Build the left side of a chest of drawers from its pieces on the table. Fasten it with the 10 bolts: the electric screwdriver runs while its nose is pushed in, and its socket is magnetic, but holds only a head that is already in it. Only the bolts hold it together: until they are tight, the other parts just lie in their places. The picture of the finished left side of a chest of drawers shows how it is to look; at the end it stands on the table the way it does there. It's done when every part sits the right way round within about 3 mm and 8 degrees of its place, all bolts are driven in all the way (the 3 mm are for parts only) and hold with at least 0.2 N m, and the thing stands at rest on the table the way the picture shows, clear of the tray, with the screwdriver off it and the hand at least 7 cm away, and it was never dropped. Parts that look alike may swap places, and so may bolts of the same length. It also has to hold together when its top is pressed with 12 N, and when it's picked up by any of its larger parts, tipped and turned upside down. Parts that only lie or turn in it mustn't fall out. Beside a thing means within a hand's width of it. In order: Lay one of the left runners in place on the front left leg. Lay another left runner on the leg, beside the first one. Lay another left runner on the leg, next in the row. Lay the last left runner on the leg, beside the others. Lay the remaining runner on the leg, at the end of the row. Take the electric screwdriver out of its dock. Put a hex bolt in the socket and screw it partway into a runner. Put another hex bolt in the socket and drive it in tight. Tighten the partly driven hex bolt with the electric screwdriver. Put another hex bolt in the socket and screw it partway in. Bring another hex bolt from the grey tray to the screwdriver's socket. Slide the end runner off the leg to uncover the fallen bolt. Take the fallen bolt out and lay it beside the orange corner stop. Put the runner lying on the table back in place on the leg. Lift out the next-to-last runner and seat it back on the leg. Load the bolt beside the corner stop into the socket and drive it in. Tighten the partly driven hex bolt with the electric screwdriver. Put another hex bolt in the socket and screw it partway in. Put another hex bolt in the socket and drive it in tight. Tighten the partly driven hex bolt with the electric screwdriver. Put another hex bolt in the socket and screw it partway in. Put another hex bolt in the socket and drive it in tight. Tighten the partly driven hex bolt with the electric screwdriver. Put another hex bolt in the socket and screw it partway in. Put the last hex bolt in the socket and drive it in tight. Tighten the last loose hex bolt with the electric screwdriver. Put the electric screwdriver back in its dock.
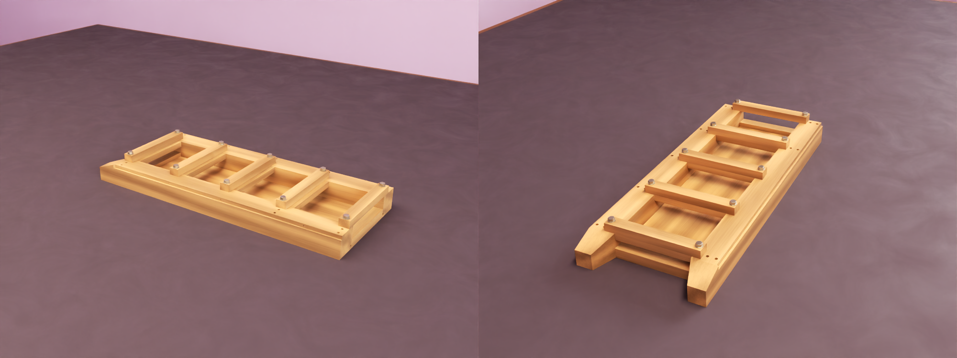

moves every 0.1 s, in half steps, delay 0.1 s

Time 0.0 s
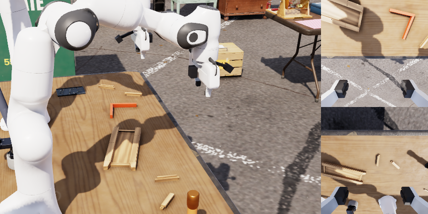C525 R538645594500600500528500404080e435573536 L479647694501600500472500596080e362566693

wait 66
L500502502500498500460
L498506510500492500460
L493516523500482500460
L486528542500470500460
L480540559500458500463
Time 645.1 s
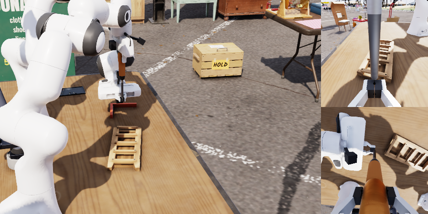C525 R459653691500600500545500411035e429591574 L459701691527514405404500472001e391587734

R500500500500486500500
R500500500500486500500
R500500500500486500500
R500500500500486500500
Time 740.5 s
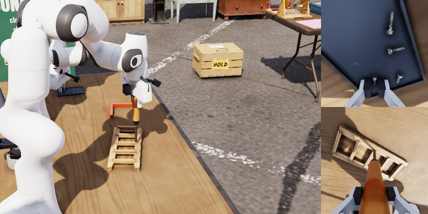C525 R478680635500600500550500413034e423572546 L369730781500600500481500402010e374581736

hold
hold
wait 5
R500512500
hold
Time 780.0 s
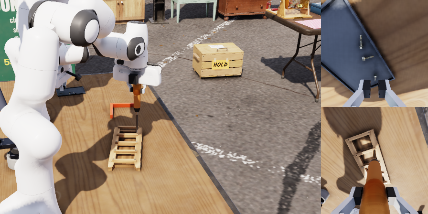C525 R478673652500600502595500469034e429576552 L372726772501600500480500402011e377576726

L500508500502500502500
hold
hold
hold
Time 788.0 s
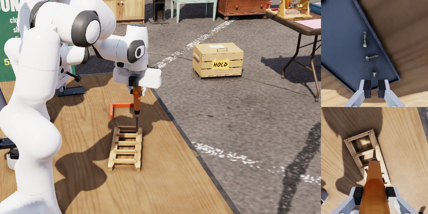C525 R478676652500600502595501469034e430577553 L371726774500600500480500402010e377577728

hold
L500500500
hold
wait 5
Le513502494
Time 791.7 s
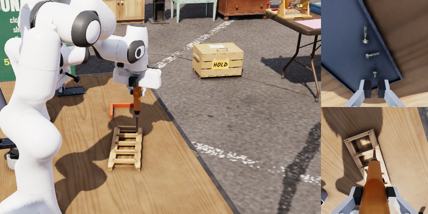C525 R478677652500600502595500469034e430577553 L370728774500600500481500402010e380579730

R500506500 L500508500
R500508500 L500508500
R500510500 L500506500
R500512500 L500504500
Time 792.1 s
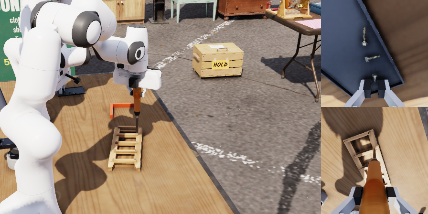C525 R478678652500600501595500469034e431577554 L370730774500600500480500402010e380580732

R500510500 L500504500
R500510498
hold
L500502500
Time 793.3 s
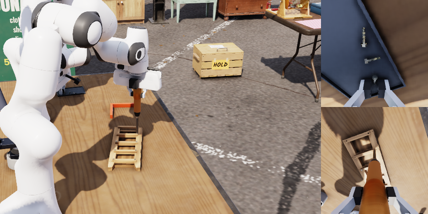C525 R478678652500600501595501469034e431578554 L370730774500600500481500402010e381581733

hold
hold
hold
R500510498
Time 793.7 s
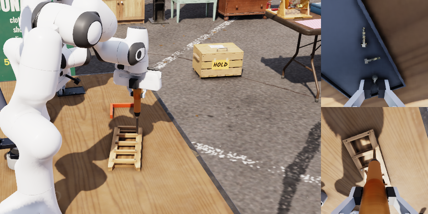C525 R478678652500600501595501469034e431578554 L370730774500600500481500402010e381581733

hold
hold
R498504500
R498500500
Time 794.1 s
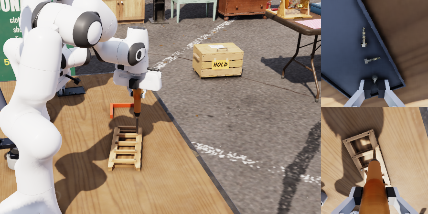C525 R478678652500600501595501469034e431578554 L370730774500600500481500402010e381581733

R500498500
hold
R500502498
hold
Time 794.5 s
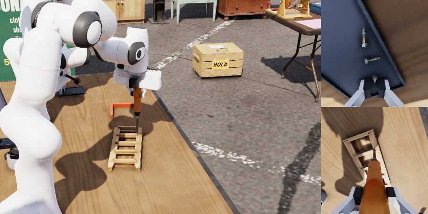C525 R478678652500600502595501469034e431577554 L370730774500600500481500402010e381581733

hold
Le513504496
hold
R500502500
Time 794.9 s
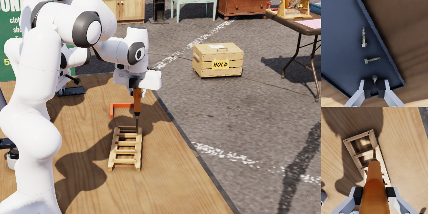C525 R478678652500600502595501469034e431577554 L370730774500600500480500402010e382581732

hold
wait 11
L500498500
hold
L500498500
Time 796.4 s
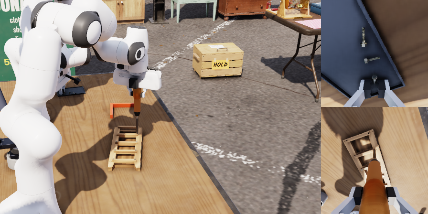C525 R478678652500600502595501469034e431577554 L370730774500600500481500402010e382581732

hold
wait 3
L500502500
hold
L500500500
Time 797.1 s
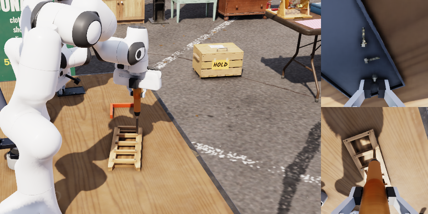C525 R478678652500600502595501469034e431577554 L370730774500600500481500402010e382581732

hold
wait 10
L500500500500500500490
hold
hold
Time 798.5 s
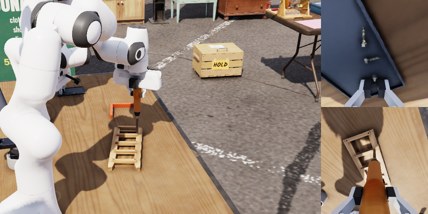C525 R478678652500600502595501469034e431577554 L370730774500600500481500402007e382581732

L500496500
L500488500
L500478500
L500472500
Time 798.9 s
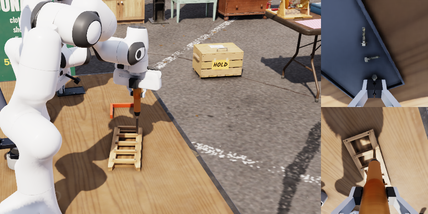C525 R478678652500600502595501469034e431577554 L370729774500600500481500402002e381579729

L500480500
hold
hold
hold
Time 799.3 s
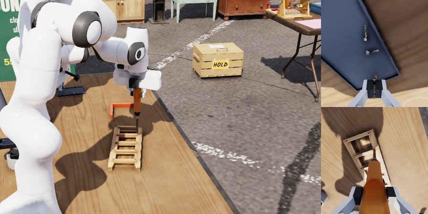C525 R478678652500600502595501469034e431577554 L370725774500600500481500402002e379577726

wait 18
R497502506498500498500 L502496500
R491500515493500497500 L506490499498500500500
R484502530483500491500 L523486498493504495500
R477504546474500487500 L542482496487508491500
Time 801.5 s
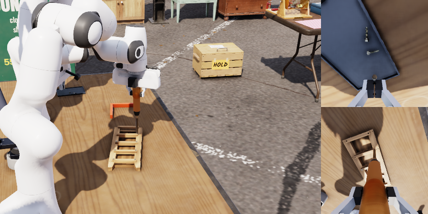C525 R476678655504600495595495469034e431579557 L373724774502600498480498402002e378575723

R473508554469500484500 L561480489482512488500
R473512554469498484500 L581478481477518483500
R474516552469498484500 L594478475472520478500
R474518550470500484500 L601480473470520476500
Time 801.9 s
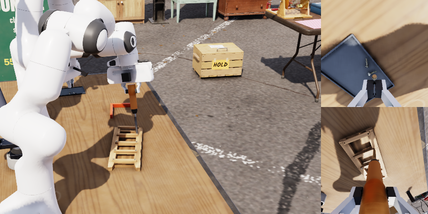C525 R471680666516594469593475473034e432591573 L389719770511597481467485407002e375573719

R481514537478500488500 L603480463471520472500
R490502518 L601480452473520470500
R498490508498500500500 L596480447473518470500
R499484506 L594482445473518470500
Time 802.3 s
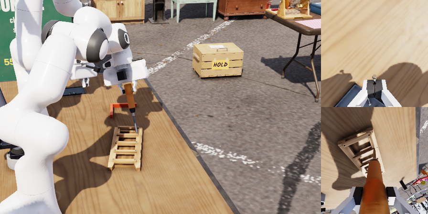C525 R468681671521589460591467476034e431598581 L410715761525588459450475417002e377573718

R493474513504498503500 L589484440473516470500
R490458520509498506500 L584484433474516468500
R486438530515498509500 L580482426476514467500
R485428538518498510500 L577482419476512467500
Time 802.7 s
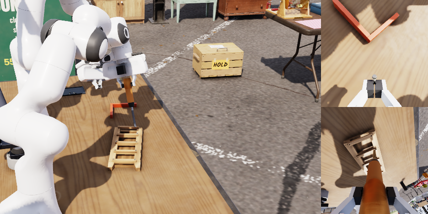C525 R466673675518592466593473475034e430597580 L428712747536572441435474429002e382575718

R482422539522496512500 L574480414476512467500
R478424539524494515500 L570480414478512467500
R480426539526496513500 L564480411478510467500
R482428539528496514500 L556480409478508467500
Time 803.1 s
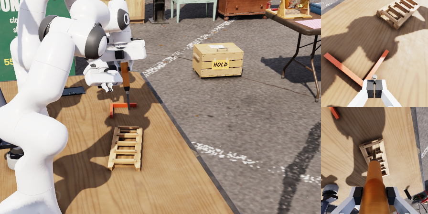C525 R462657684509598483596487475034e430593576 L443708728544552427423480440002e386576718

R485438534524496513500 L551480406478506465500
R488452530520496512500 L545480403480506466500
R492474523515498509500 L540482400480504468500
R495490513511498504500 L534482399481504470500
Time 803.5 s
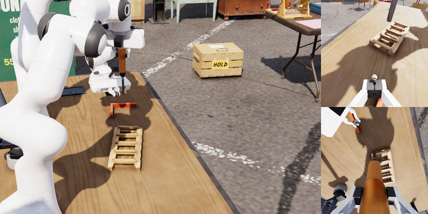C525 R459647690501600499597499476034e431591574 L453703707549529418416491446002e391578717

R495502505506498501500 L528486410485502475500
R500506502 L522490427488500479500
R502506500 L515496452492500486500
L512500472
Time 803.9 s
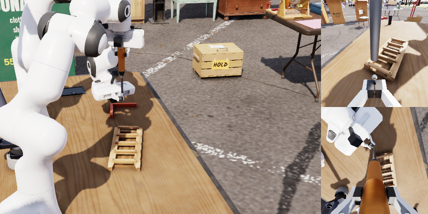C525 R459648691500600501597500477034e431591574 L458701691551514415414499448002e396581715

L508500489498500498500
hold
hold
hold
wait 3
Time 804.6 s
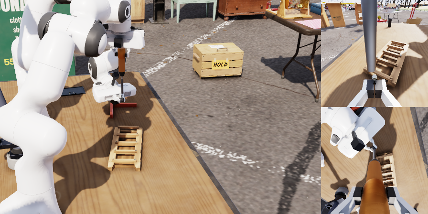C525 R459648691500600501597500477034e431591574 L459701690551513415414500448002e397581715

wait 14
R500500500
R499510496
R498520491
R499520494
R498512498
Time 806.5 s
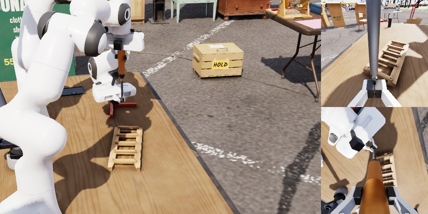C525 R459652690500600501597500477034e431590573 L459701690551513415414500448002e397581715

R500506500
R500504500
R500502500
R498502500
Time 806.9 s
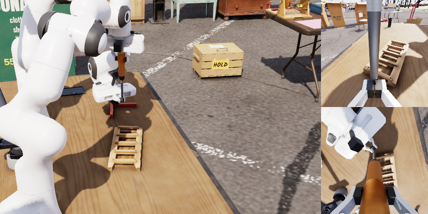C525 R459653690500600501597500477034e431590573 L459701690551513415414500448002e397581715

R500502500500512500500
R500502500500526500500
R500502500500532500500
R500502500500532500500
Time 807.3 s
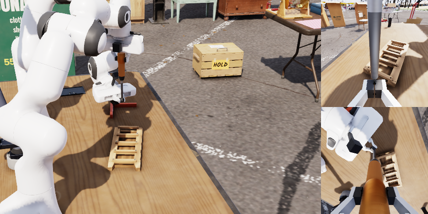C525 R459653690501600501592500462034e430590573 L459701690551513415414500448002e397581715

R500502500500530500500
R500500500500530500500
R498500500500532498500
R498500502500532498500
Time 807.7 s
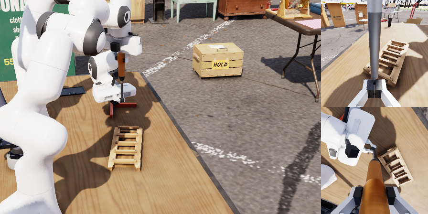C525 R458653690501600501580500441034e429590573 L459701690551513415414500448001e397581715

R500502500500532500500 L500498500
R502502500502532502500
R500500500500530500500
R500500502500530500500
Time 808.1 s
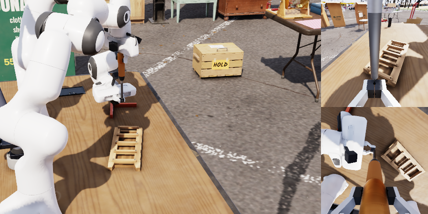C525 R458653690501600501564500423034e429590574 L459701690551513415414500448002e397581715

R500502500500532500500
R500502500502532500500
R498502502500530498500
R500500502500528500500
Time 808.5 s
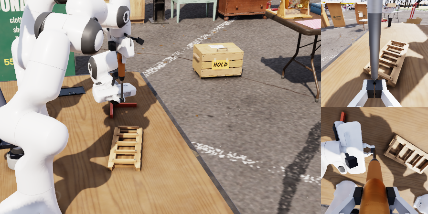C525 R458653690502600500543499410034e428590574 L459701690551513415414500448002e397581715

R502500500500512500500
R502500498502492500500
R500502500500482500500
R500502500500484500500
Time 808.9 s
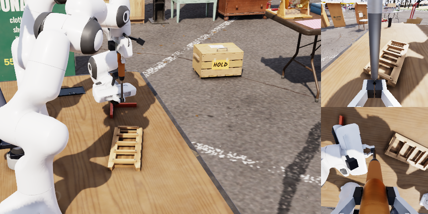C525 R458653690501600500544500410034e428590574 L459701690551513415414500448002e397581715

R500502500500490500500
R500502500
hold
hold
R500502500500498500500
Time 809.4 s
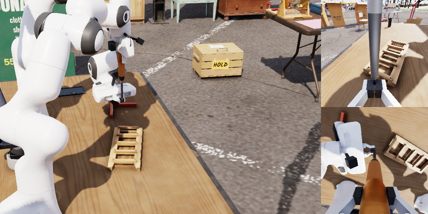C525 R458653690501600500548500412034e428590574 L459701690551513415414500448002e397581715

R500500500500496500500
R500500500500490500500
R500500500500486500500
R500502500500486500500
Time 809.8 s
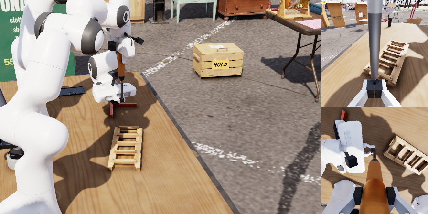C525 R458653690501600500554500416034e428590574 L459701690551513415414500448002e397581715

R500502500500488500500
hold
hold
R500502500
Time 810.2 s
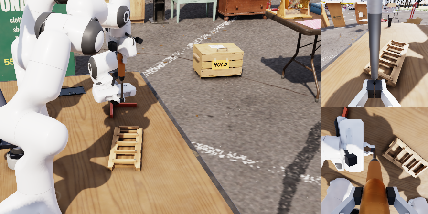C525 R458653690501600500558500419034e428590574 L459701690551513415414500448001e397581715

R500504500500502500500
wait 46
R500502500
hold
R500500500500496500500
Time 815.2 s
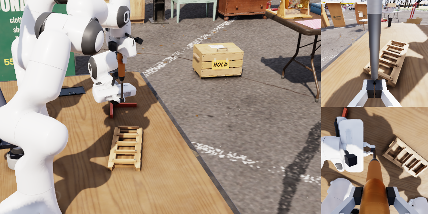C525 R459653690501600500557500418034e428590574 L459701690551513415414500448002e397581715

R500500500500484500500
R500502498500472500500
R500502498500468500500
R500500500500468500500
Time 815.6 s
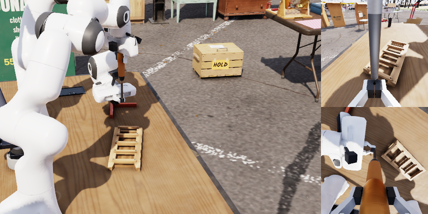C525 R458653690501600501571500430034e429590573 L459701690551513415414500448001e397581715

R500500500500470500500
R500500500500470500500
R500500500500468500500
R500502500500468500500
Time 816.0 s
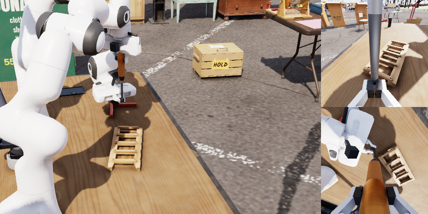C525 R458653690501600501586500449034e430590573 L459701690551513415414500448002e397581715

R500502500500468500500
R500500500500468500500
R500500500500468500500
R502500500500470500500
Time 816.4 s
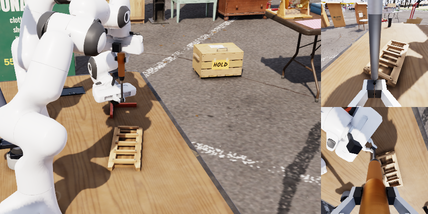C525 R458653690501600501596500471034e431590573 L459701690551513415414500448001e397581715

R502500500500470500500
R500500500500468500500
R500500500502468500500
R500500500500478500500
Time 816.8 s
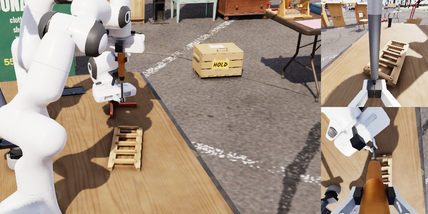C525 R459653690500600501600500495034e432590572 L459701690551513415414500448001e397581715

R500500500500496500500
R500500500500512500500
R500500500500518500500
R500500500500516500500
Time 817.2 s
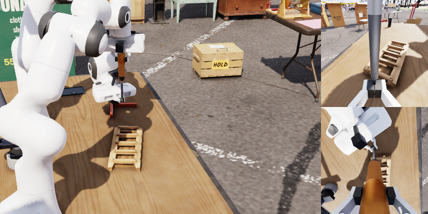C525 R459653690500600501600500491034e431590573 L459701690551513415414500448001e397581715

R500502500
hold
hold
R500500500500502500500
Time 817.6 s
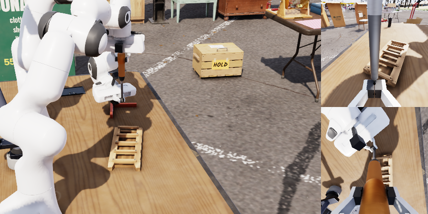C525 R459653690500600501599500488034e431590573 L459701690551513415414500448001e397581715

R500500500500504500500
R500500500500506500500
R500500500500510500500
R500500500500514500500
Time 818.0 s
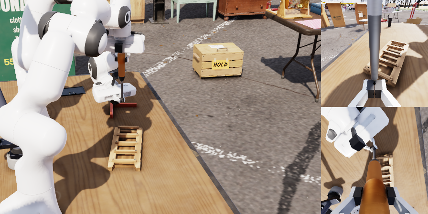C525 R459653690500600501598500483034e431590573 L459701690551513415414500448001e397581715

R500500500500514500500
R500500500500510500500
hold
hold
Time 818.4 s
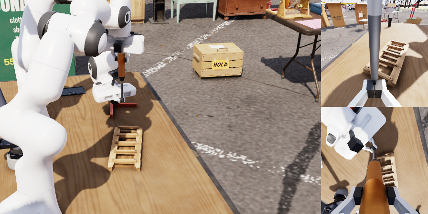C525 R459653690500600501597500475034e431590573 L459701690551513415414500448002e397581715

R500502500500498500500
R500502500500496500500
hold
hold
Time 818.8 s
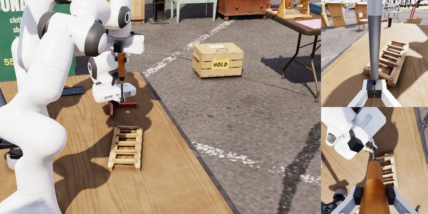C525 R459654690500600501597500477034e431590573 L459701690551513415414500448002e397581715

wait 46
R500500500500502500500
R500500500500508500500
R500500500500510500500
R498500500500512500500
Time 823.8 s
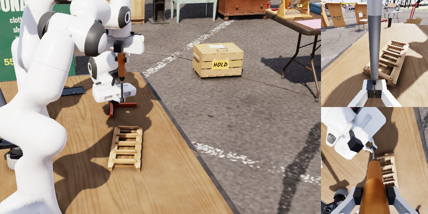C525 R459654690500600501596500473034e431590573 L459701690551513415414500448002e397581715

R498502500500512500500
R500502500500510500500
R500500500500510500500
R500500500500512500500
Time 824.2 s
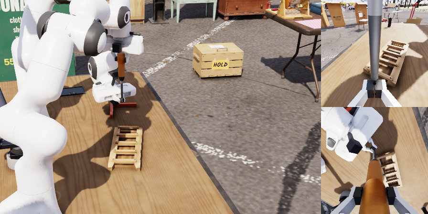C525 R459654690501600501594500466034e430590573 L459701690551513415414500448002e397581715

R500500500500512500500
R500500500500512500500
R500500500500512500500
R500500500500510500500
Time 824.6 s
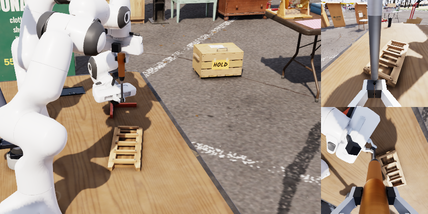C525 R459654690501600501590500457034e430590573 L459701690551513415414500448001e397581715

R500502500500510500500
R500500500500512500500
R500500500500512500500
R500500500500512500500
